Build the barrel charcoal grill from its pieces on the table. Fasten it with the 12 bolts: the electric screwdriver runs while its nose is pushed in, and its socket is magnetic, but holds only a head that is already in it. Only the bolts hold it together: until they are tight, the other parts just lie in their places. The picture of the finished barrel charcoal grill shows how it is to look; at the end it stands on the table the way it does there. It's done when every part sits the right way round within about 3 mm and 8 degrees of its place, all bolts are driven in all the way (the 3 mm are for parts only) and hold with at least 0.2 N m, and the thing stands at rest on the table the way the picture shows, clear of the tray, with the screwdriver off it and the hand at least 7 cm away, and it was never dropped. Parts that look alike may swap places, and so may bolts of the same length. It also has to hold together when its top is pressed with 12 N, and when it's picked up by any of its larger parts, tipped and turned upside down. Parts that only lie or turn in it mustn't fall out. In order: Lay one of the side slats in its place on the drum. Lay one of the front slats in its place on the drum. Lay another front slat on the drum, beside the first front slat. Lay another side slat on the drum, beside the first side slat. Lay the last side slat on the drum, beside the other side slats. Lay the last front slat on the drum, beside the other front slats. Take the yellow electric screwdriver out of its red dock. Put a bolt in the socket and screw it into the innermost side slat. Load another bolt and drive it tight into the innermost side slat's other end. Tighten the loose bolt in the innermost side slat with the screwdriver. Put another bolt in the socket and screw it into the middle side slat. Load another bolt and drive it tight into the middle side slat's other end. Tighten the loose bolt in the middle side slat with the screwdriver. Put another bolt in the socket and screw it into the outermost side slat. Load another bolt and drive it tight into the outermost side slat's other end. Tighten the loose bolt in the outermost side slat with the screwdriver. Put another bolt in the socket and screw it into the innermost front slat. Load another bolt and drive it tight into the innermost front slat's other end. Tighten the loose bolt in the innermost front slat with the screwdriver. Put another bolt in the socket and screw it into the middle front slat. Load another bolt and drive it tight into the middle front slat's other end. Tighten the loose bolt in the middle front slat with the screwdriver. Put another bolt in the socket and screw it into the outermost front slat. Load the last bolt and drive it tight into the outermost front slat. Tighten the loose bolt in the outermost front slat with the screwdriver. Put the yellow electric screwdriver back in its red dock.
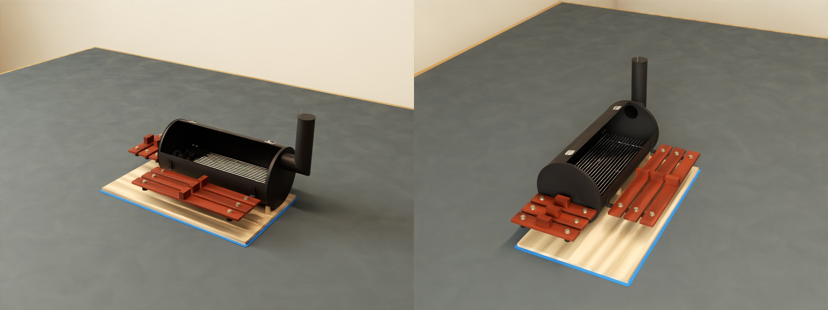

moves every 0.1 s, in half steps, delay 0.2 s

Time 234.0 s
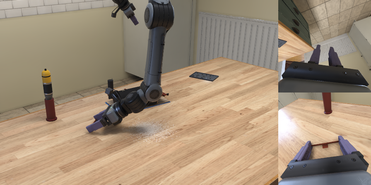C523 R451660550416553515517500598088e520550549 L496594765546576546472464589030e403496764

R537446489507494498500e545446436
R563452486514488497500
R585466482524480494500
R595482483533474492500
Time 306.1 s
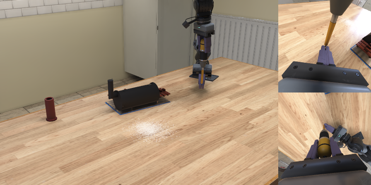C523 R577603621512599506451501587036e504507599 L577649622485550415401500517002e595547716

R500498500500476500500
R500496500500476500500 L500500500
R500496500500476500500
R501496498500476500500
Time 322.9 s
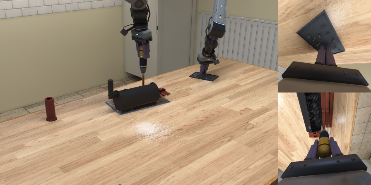C523 R506611625511599507437501577036e441507588 L594659707491594534403499476008e616531719

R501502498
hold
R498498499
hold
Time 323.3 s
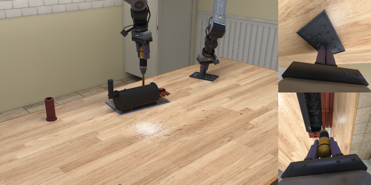C523 R506611624511599507437501577036e441507588 L594659707491594534403499476008e616531719

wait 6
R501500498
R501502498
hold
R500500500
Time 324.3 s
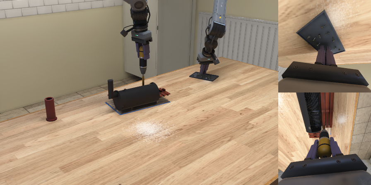C523 R506612624511599507437501577036e441508588 L594659707491594534403499476008e616531719

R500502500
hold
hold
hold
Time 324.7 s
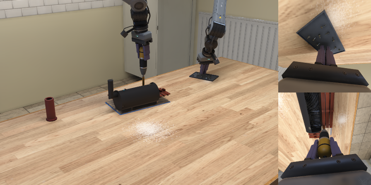C523 R506612624511599507437501577036e441508588 L594659707491594534403499476008e616531719

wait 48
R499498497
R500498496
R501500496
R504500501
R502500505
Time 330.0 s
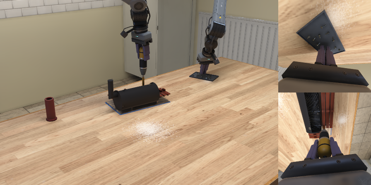C523 R506612624510599508437501577036e441508588 L594659707491594534403499476008e616531719

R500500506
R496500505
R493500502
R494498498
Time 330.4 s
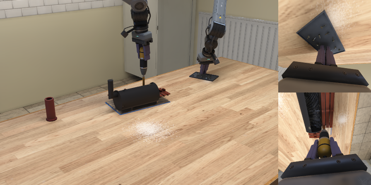C523 R506612625511599507437501577036e442508588 L594659707491594534403499476008e616531719

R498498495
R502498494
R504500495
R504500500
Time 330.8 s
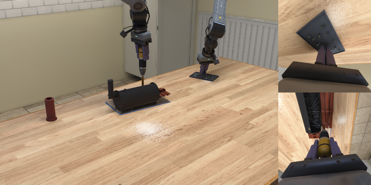C523 R505612624510599508437501577036e441508588 L594659707491594534403499476008e616531719

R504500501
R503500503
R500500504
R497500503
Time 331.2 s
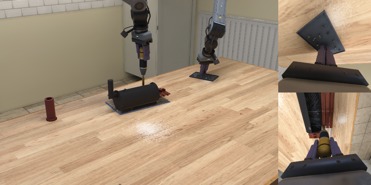C523 R506612624510599507437501577036e442508588 L594659707491594534403499476008e616531719

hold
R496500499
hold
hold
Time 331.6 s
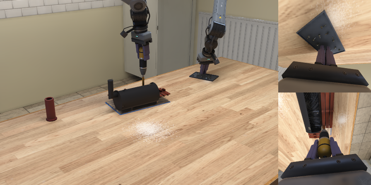C523 R505612624511599507437501577036e441508588 L594659707491594534403499476008e616531719

hold
R500498500
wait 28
L500494500501496498500
L501478498500488496500
R500500500 L503468497497478492500
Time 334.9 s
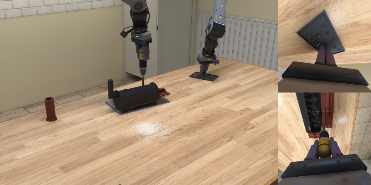C523 R505612624511599507437501577036e441508588 L594659707491594534403500475008e616531719

R502502501 L504474500494464489500e527480530
R500504500 L503486499492454486500
R500506500 L503492499492450486500
R498506499 L501494498492450486500
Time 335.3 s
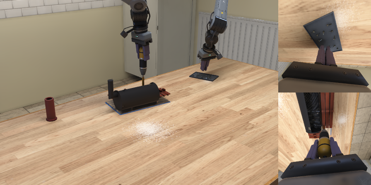C523 R506613624510599507437501577036e441508588 L595653706491596527415507447008e621527726

L503496499492450486500
L503498499492450488500
R500504500 L503498499493448491500
L503500497492448493500
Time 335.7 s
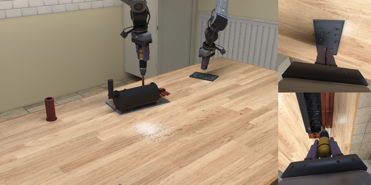C523 R506613624511599508437501577036e441508588 L595652705492598519439510422008e623527735

R500506500 L503500497492450493500
L503500499491450494500
R500504500500500500500 L503500499491448494500
R500504500 L504500500493448497500
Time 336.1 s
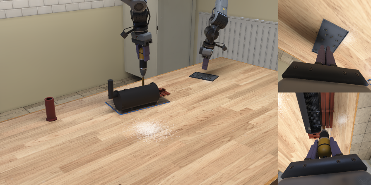C523 R506613624510599508436501577036e442508588 L596652704491599509479507402008e623527744

L501502496492448499500
L501502498492448499500
L503502499492448499500e497500529
L503504497493448502500
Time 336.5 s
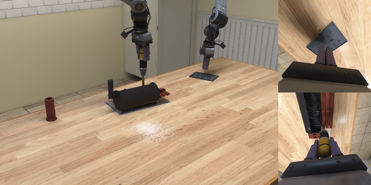C523 R506613624510599508436501577036e442509588 L596653703491600499520501402008e623528752

L503504497492450503500
R500506500 L503504499492450503500
L503504499492448503500
L503506497493448506500
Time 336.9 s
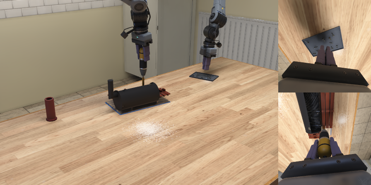C523 R506613624510599508436501577036e442509588 L597653702491599490556496417008e621528758

L503508499493448508500
R498504499 L504510500493450508500
L504512500493452508500
L503514497493458508500
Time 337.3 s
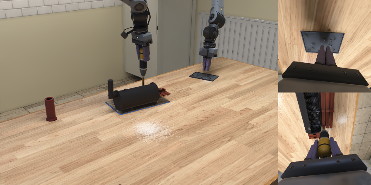C523 R506613624510599508436501577036e442509588 L599655702491598481584497445008e619529764

R500500500 L503518499495468507500e491510505
R500498500 L502518501496480505500
hold
R498500499
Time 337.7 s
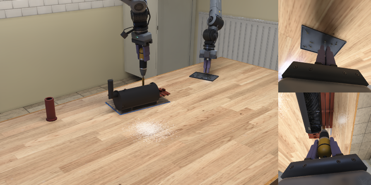C523 R506613624510599508436501577036e442509588 L599659701491597476593499464008e617532766

L500500500500500500500
hold
hold
hold
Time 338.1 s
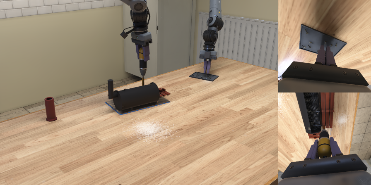C523 R506613624511599508437501577036e441508588 L599659702491597475594499465008e616532766

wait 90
R500498500
R500494500 L500504500
R500486500e504490495 L499508502
R500468500 L497510501
R500452500 L497510501
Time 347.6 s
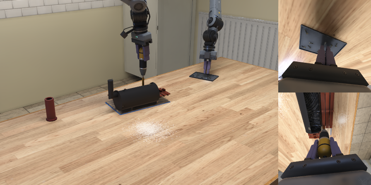C523 R506611624510599508437501577036e441508588 L599660702491597475594499465008e616532765

R504434500 L497510501
R509420499 L497510501
R524412494 L498506499
R545412490e538460480 L500504500500500500492
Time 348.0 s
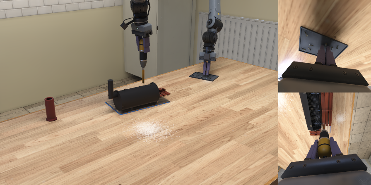C523 R506598624510599508437501577036e440502586 L599662702491597475594499465008e615534765

R570428485
R589450481
R600480481
R602504480
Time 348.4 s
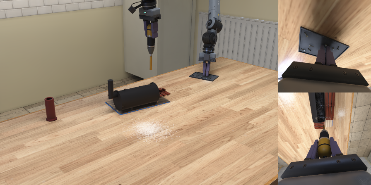C523 R523583621510599508436500577036e453495583 L599662702491597475594499465008e615534764

R596528480
R582546483e573520511
R556548488
R533540493
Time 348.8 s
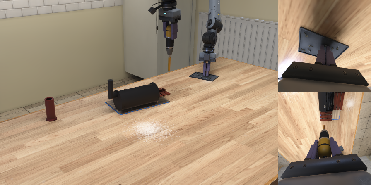C523 R543590617510599508436500577036e472499584 L599662702491597475594499465002e615534764

R514524497
hold
hold
hold
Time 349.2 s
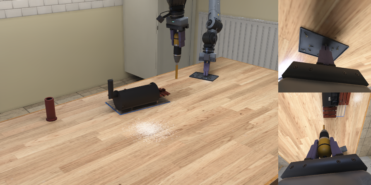C523 R545595617510599508436501577036e476502586 L599662702491597475594500465002e615534764

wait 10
L501498498
L501480498
L500456496498502499500
L494446476493514495500
L486448454489526489500
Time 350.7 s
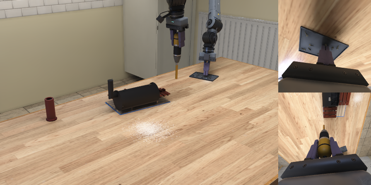C523 R545595617510599508437501577036e476502585 L599659702491597475593499464002e617531767

L481466439485536483500
L484488438481544477500
L484500442480546475500
L487500445481546473500e496512471
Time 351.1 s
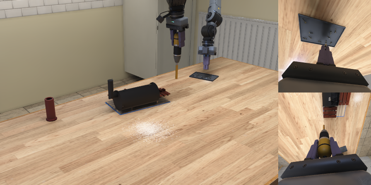C523 R545595617510599508437501577036e476502585 L596650692495595468583486445002e618530765

L489502446483544472500
L489502446483544472500
L486504449482544469500
L487504452483544467500
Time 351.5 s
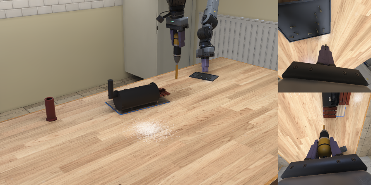C523 R546595617510599508436501577036e476502586 L593650680501590456554463425002e617533758

L486502449485542466500
L487502450486540464500
L487504452487540463500
L487502452487540463500
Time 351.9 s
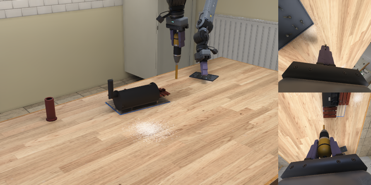C523 R545595617510599508436501577036e476502586 L590651669506583445516445418002e614537751

L487498452487538463500e485516456
L488498454487536461500
L489500453489536457500
L487500452489534457500
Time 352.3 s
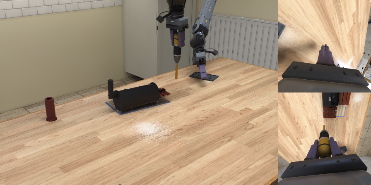C523 R545595617510599508437501577036e476502585 L587652659511575435474439425002e611541742

L487498452489532457500
L489496453490532455500
L489496451490530453500
L487496450492528454500
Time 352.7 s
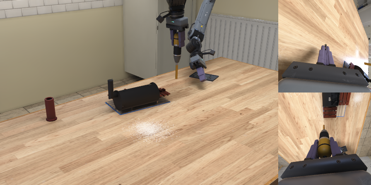C523 R545595617510599508436501577036e476502585 L584652648516565426437449441002e604545732

L486494449493528452500
L486494447494526450500e447522464
L484494438493524452500
L478494431493520457500e426524464
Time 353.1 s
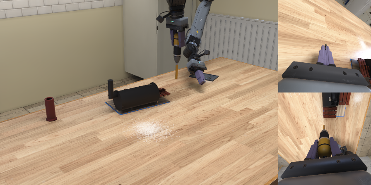C523 R545595617510599508436501577036e476502585 L581651637521554418412474461002e594550722

L480494436495512470500
L484496453500506485500
L493498474500502494500
hold
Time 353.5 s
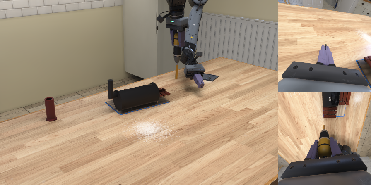C523 R545595617510599508437501577036e476502585 L577650622524544413404499474002e581553715

hold
hold
hold
hold
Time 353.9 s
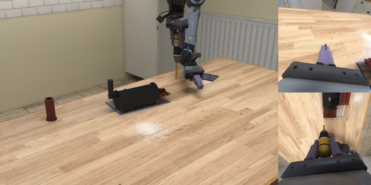C523 R545595617510599508436501577036e476502585 L577650621524544413404500473002e579553714

hold
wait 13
R521498502500506500500
R547500506500516500500
R568498507500530500500
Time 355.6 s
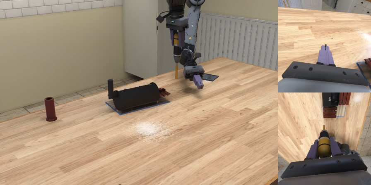C523 R548595617511599507439501579036e477502586 L577650621524544413404500473002e579553714

R578492509500544500500
R583486509500552500500
R583484509498554499500
R577496507498546499500
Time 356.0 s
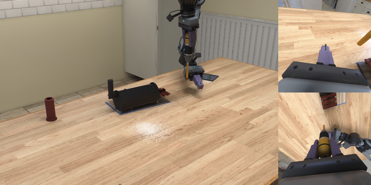C523 R563594619512599504465500593036e491505591 L577650621524544413404500473002e579553714

R568512507501536498500
R543524506501522498500
R516528502e516508513
R501522498
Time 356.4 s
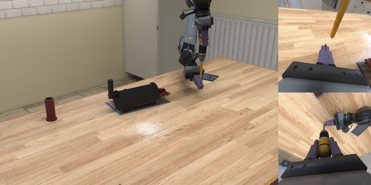C523 R578596621513599501492500600036e503508599 L577650621524544413404500473002e579553714

R499510497
hold
R500500500
hold
